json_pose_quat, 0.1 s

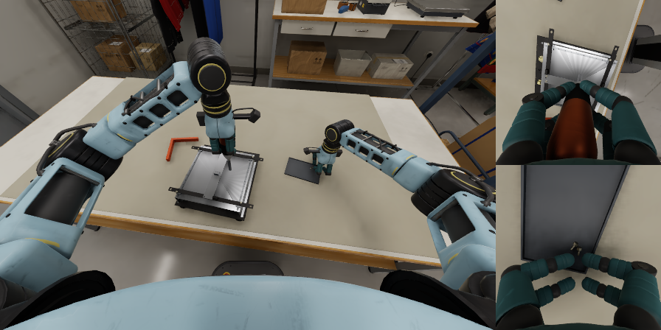R 535 -313 8, 0 -2 -100, 100 -8 0, 8, tips 19 -12 109, 19 12 109, -19 12 109, -19 -12 109. L 433 61 265, 5 -2 -100, -100 0 -5, 5, tips 22 9 128, 19 -11 129, -19 -2 129, -19 8 130. Base. Head 0 55. Camera 127 -1 620, 57 0 -82, 0 -100 0
{"right": {"position": [0.535, -0.313, 0.008], "rotation": [0.008, 0.734, 0.679, -0.008], "gripper": 0.008, "thumb": [0.019, -0.012, 0.109], "index": [0.019, 0.012, 0.109], "middle": [-0.019, 0.012, 0.109], "ring": [-0.019, -0.012, 0.109]}, "left": {"position": [0.433, 0.061, 0.265], "rotation": [0.012, -0.708, 0.706, -0.025], "gripper": 0.005, "thumb": [0.022, 0.009, 0.128], "index": [0.019, -0.011, 0.129], "middle": [-0.019, -0.002, 0.129], "ring": [-0.019, 0.008, 0.130]}, "base": [0.000, 0.000, 0.000], "head": [-0.001, 0.961]}

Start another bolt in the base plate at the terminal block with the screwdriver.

{"right": {"position": [0.536, -0.313, -0.004], "rotation": [0.017, 0.722, 0.692, -0.017], "ring": [-0.019, -0.012, 0.110]}, "left": {"position": [0.433, 0.061, 0.266], "rotation": [0.012, -0.708, 0.706, -0.023], "gripper": 0.000, "thumb": [0.019, -0.005, 0.120], "index": [0.019, 0.016, 0.112], "middle": [-0.019, 0.024, 0.109], "ring": [-0.019, -0.024, 0.109]}}
